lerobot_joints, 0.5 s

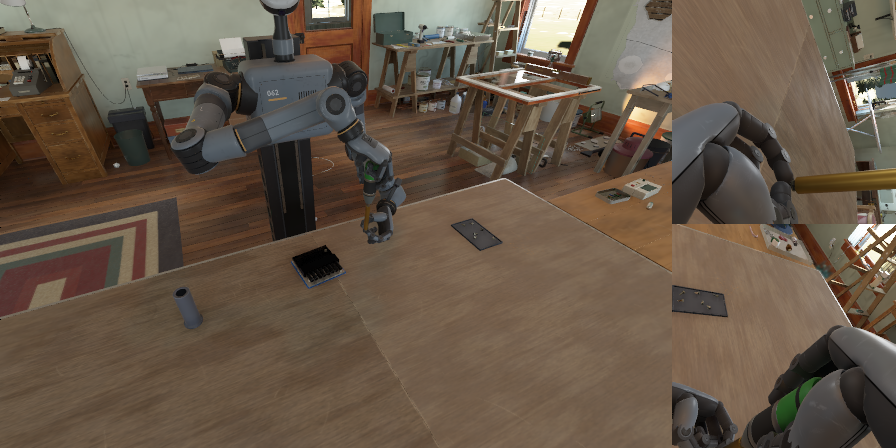R joints 69 38 -54 112 66 -75 35, 524 84 296, -7 1 -100, 65 76 -4, 26, tips 17 18 124, 25 59 125, 6 62 124, -14 43 56. L joints -14 12 -11 116 68 -42 61, 511 71 116, 19 -97 13, -86 -10 51, 0, tips 17 -39 107, 24 -52 109, 6 -44 68, -13 -42 61. Torso joints 647. Base. Camera 1181 -288 722, -74 30 -60, 38 92 -2
{"right_j1.pos": 68.8, "right_j2.pos": 37.9, "right_j3.pos": -53.8, "right_j4.pos": 112.3, "right_j5.pos": 65.8, "right_j6.pos": -74.8, "right_j7.pos": 35.2, "right_grip.pos": 27, "right_thumb_x.pos": 16.6, "right_thumb_y.pos": 18.1, "right_thumb_z.pos": 123.6, "right_index_x.pos": 24.6, "right_index_y.pos": 59.2, "right_index_z.pos": 125.0, "right_middle_x.pos": 5.6, "right_middle_y.pos": 61.6, "right_middle_z.pos": 124.3, "right_ring_x.pos": -13.5, "right_ring_y.pos": 42.5, "right_ring_z.pos": 56.0, "left_j1.pos": -13.9, "left_j2.pos": 12.0, "left_j3.pos": -11.1, "left_j4.pos": 116.5, "left_j5.pos": 67.6, "left_j6.pos": -42.0, "left_j7.pos": 60.6, "left_grip.pos": 0, "left_thumb_x.pos": 17.0, "left_thumb_y.pos": -39.2, "left_thumb_z.pos": 107.2, "left_index_x.pos": 24.3, "left_index_y.pos": -51.5, "left_index_z.pos": 108.9, "left_middle_x.pos": 5.6, "left_middle_y.pos": -44.2, "left_middle_z.pos": 67.7, "left_ring_x.pos": -13.4, "left_ring_y.pos": -41.8, "left_ring_z.pos": 60.6, "t1.pos": 647.3, "forward.pos": 0.0, "left.pos": 0.0, "turn_left.pos": 0.0}

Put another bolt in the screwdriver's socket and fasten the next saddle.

{"right_j1.pos": 71.0, "right_j2.pos": 36.7, "right_j3.pos": -59.0, "right_j4.pos": 118.0, "right_j5.pos": 53.2, "right_j6.pos": -80.5, "right_j7.pos": 49.8, "right_grip.pos": 12, "right_thumb_x.pos": 19.0, "right_thumb_y.pos": 47.0, "right_thumb_z.pos": 115.6, "right_index_x.pos": 24.6, "right_index_y.pos": 49.4, "right_index_z.pos": 122.0, "right_middle_x.pos": 5.6, "right_middle_y.pos": 45.2, "right_middle_z.pos": 116.4, "right_ring_x.pos": -13.4, "right_ring_y.pos": 42.3, "right_ring_z.pos": 56.4, "left_j1.pos": -13.9, "left_j2.pos": 12.0, "left_j3.pos": -11.1, "left_j4.pos": 116.6, "left_j5.pos": 67.4, "left_j6.pos": -42.0, "left_j7.pos": 60.7, "left_grip.pos": 0, "left_thumb_x.pos": 18.3, "left_thumb_y.pos": -41.3, "left_thumb_z.pos": 106.7, "left_index_x.pos": 24.4, "left_index_y.pos": -46.7, "left_index_z.pos": 105.7, "left_middle_x.pos": 5.6, "left_middle_y.pos": -44.2, "left_middle_z.pos": 67.8, "left_ring_x.pos": -13.4, "left_ring_y.pos": -41.5, "left_ring_z.pos": 60.0, "t1.pos": 647.4, "forward.pos": 0.1, "left.pos": 0.0, "turn_left.pos": 0.0}
